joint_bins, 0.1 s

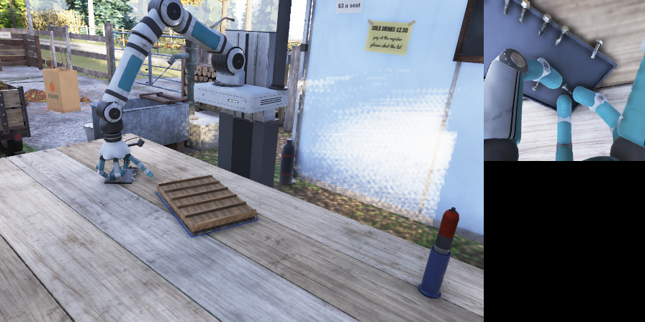R joints 4 55 95 0 33 -28, 591 -37 768, -6 1 -100, 91 41 -5, 20, tips 0 -18 132, 112 -36 129, 11 15 133, -10 14 132, -112 -36 129. Torso joints 716. Base. Camera 1206 1059 1293, -72 -60 -34, -65 75 5

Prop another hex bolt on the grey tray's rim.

128 129 128 128 128 128 33 128 128 128 128 128 128 128 128 128 128 128 128 128 128 128 128 128 128 128
